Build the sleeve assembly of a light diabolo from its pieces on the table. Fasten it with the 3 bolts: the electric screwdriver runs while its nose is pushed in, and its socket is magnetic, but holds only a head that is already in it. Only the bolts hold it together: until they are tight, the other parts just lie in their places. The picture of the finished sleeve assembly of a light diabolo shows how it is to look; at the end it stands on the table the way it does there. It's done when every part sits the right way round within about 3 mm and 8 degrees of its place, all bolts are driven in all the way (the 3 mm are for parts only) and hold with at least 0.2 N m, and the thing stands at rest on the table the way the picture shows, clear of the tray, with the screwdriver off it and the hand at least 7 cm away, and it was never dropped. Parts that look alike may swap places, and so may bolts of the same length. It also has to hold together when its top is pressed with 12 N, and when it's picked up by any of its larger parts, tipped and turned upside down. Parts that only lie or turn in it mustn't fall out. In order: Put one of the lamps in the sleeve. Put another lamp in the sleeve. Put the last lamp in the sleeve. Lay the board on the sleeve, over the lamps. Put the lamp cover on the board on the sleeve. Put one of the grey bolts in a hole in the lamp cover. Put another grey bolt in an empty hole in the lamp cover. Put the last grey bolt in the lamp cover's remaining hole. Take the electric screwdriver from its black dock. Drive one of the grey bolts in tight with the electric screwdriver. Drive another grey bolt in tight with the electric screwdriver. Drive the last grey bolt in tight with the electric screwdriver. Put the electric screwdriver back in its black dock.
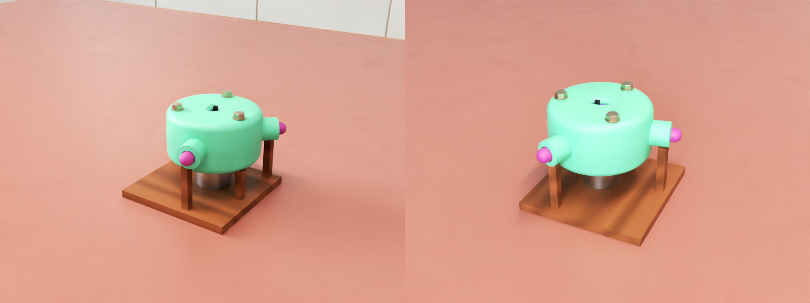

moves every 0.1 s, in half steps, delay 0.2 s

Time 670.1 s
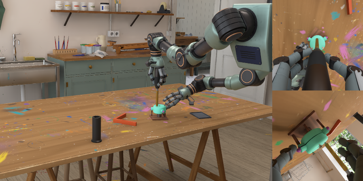C513 R544624718417550477489444418090t500446646i512553647m488553647e643574673 L529592712508599507429501571025t500522645i512480647m488480647e559549637

hold
hold
R501498498
hold
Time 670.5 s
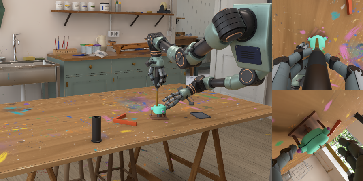C513 R543625718417550477489444418090t500446646i512553647m488553647e643574673 L529592712508599507429501571025t500522645i512480647m488480647e559549637

hold
R501498498
hold
hold
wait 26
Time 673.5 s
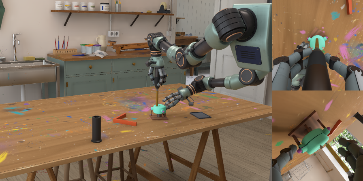C513 R543625718417550477489444418090t500446646i512553647m488553647e643573674 L529592712508599507429501571025t500522645i512480647m488480647e559549637

hold
hold
hold
hold
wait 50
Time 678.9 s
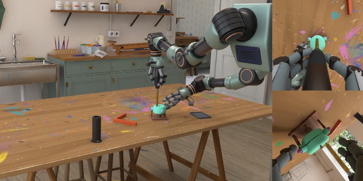C513 R543625718417550477489444418090t500446646i512553647m488553647e643573674 L529592712508599507429501571025t500522645i512480647m488480647e559549637

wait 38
R503496499
R504494499
R506492502
R506490502
R506486502
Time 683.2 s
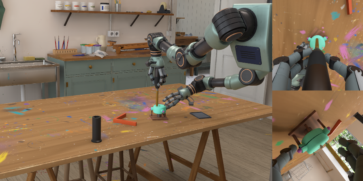C513 R543625719417551477489444418090t500446646i512553647m488553647e643573674 L529592712508599507429501571025t500522645i512480647m488480647e559549637

R504486499
R503484499
R501484498
R499486496
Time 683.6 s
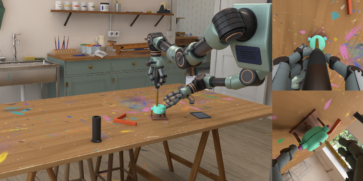C513 R544623719417551477489445418090t500446646i512553647m488553647e644574674 L529592712508599507429501571025t500522645i512480647m488480647e559549637

hold
R498494495
R498496495
R499496496
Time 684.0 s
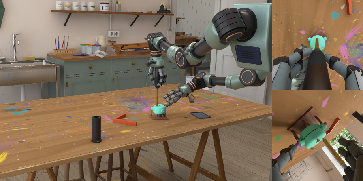C513 R544620719417551477489444418090t500446646i512553647m488553647e644574673 L529592712508599507429501571025t500522645i512480647m488480647e559549637

R502498494
hold
R501500496
hold
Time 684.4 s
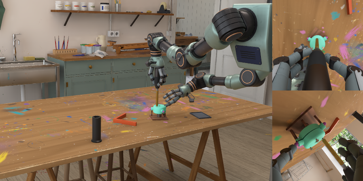C513 R544620719417551477489445418090t500445646i512553647m488553647e644575672 L529592712508599507429501571025t500522645i512480647m488480647e559549637

Rt500501499
R501500498
hold
R501500496
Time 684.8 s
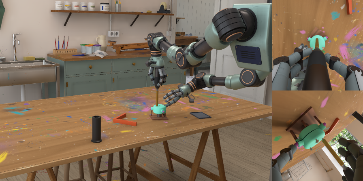C513 R544620718417551477489445417090t500445646i512553647m488553647e644575672 L529592712508599507429501571025t500522645i512480647m488480647e559549637

hold
hold
hold
Rt500501501
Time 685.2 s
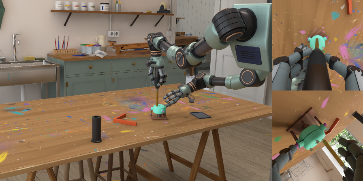C513 R544621718417551477489445417090t500446645i512553647m488553647e644575672 L529592712508599507429501571025t500522645i512480647m488480647e559549637

hold
hold
hold
hold
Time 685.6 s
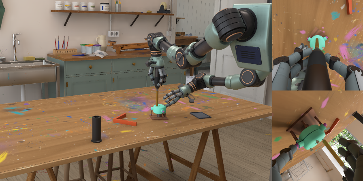C513 R544621718417551477489445417090t500446646i512553647m488553647e644575672 L529592712508599507429501571025t500522645i512480647m488480647e559549637

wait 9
Rt500502500
hold
hold
hold
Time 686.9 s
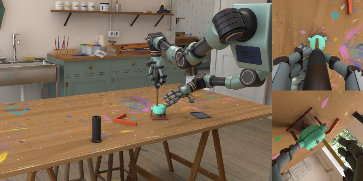C513 R544621718417551477489445417089t500446646i512553647m488553647e644575672 L529592712508599507429501571025t500522645i512480647m488480647e559549637

Rt500501500
hold
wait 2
R501498498
hold
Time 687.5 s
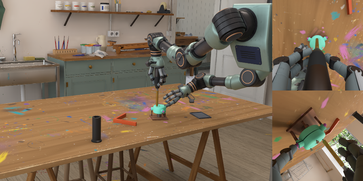C513 R544621718417551477489445418089t500446645i512553647m488553647e644575672 L529592712508599507429501571025t500522645i512480647m488480647e559549637

Rt500500501
hold
hold
hold
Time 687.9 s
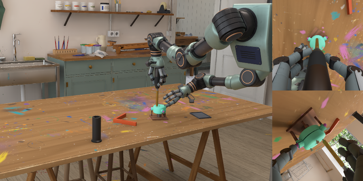C513 R544621718417551477489445418089t500446646i512553647m488553647e644575672 L529592712508599507429501571025t500522645i512480647m488480647e559549637

Rt500500499
hold
hold
hold
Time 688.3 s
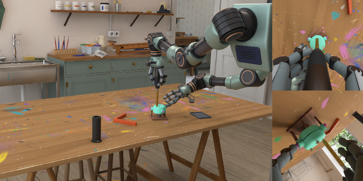C513 R544621718417551477489445418089t500446646i512553647m488553647e644575672 L529592712508599507429501571025t500522645i512480647m488480647e559549637

hold
hold
hold
hold
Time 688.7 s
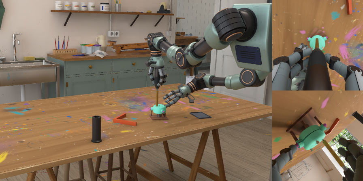C513 R544621718417551477489444418089t500446645i512553647m488553647e644575672 L529592712508599507429501571025t500522645i512480647m488480647e559549637

hold
hold
hold
hold
Lt500499500
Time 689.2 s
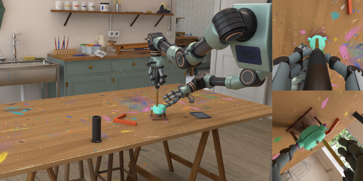C513 R544621718417551477489444418089t500446645i512553647m488553647e644575672 L529592712508599507429501571025t500522645i512480647m488480647e559549637

hold
hold
hold
hold
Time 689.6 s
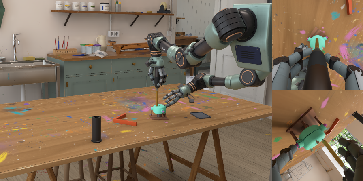C513 R544621718417551477489444418089t500446645i512553647m488553647e644575672 L529592712508599507429501571025t500522645i512480647m488480647e559549637

hold
hold
hold
hold
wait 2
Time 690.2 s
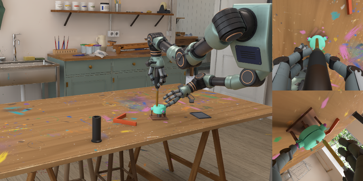C513 R544621718417551477489444418089t500446645i512553647m488553647e644575672 L529592712508599507429501571025t500522645i512480647m488480647e559549637

hold
hold
hold
hold
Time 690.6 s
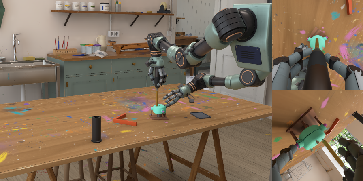C513 R544621718417551477489444418089t500446645i512553647m488553647e644575672 L529592712508599507429501571025t500522645i512480647m488480647e559549637

hold
hold
hold
hold
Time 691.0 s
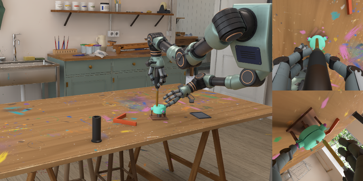C513 R544621718417551477489444418089t500446645i512553647m488553647e644575672 L529592712508599507429501571025t500522645i512480647m488480647e559549637

hold
hold
hold
hold
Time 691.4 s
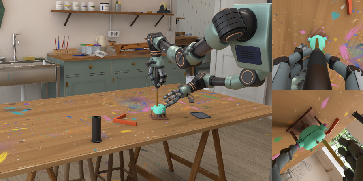C513 R544621718417551477489444418089t500446645i512553647m488553647e644575672 L529592712508599507429501571025t500522645i512480647m488480647e559549637

hold
hold
hold
hold
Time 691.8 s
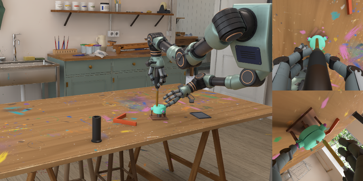C513 R544621718417551477489444418090t500446645i512553647m488553647e644575672 L529592712508599507429501571025t500522645i512480647m488480647e559549637

hold
hold
hold
hold
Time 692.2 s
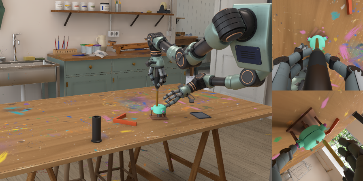C513 R544621718417551477489444418090t500446645i512553647m488553647e644575672 L529592712508599507429501571025t500522646i512480647m488480647e559549637

hold
hold
hold
hold
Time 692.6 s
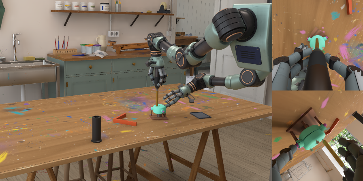C513 R544621718417551477489444418090t500446645i512553647m488553647e644575672 L529592712508599507429501571025t500522646i512480647m488480647e559549637

hold
hold
hold
hold
hold
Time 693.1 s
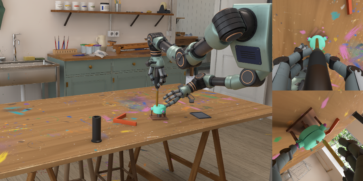C513 R544621718417551477489444418090t500446645i512553647m488553647e644575672 L529592712508599507429501571025t500522646i512480647m488480647e559549637

hold
hold
hold
hold
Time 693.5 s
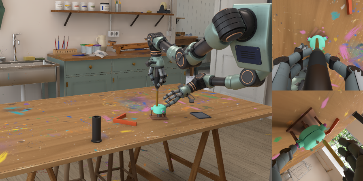C513 R544621718417551477489444418090t500446645i512553647m488553647e644575672 L529592712508599507429501571025t500522646i512480647m488480647e559549637

hold
R502498501
hold
R502496501
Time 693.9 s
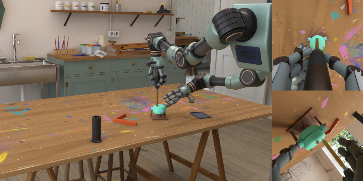C513 R544621718417551477489444418090t500446645i512553647m488553647e644575672 L529592712508599507429501571025t500522646i512480647m488480647e559549637

R502496501
hold
R502498501
R503498499
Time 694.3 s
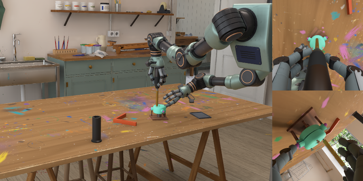C513 R544621719417551477489444418090t500446645i512553647m488553647e644574673 L529592712508599507429501571025t500522646i512480647m488480647e559549637

R503500499
hold
R501498498
R499498497
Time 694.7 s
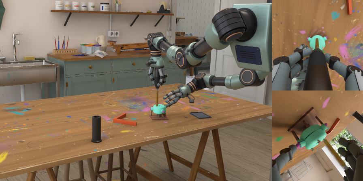C513 R544622719417551477489444418090t500446645i512553647m488553647e644574673 L529592712508599507429501571025t500522646i512480647m488480647e559549637

R499498496
R499496496
R499498496
hold
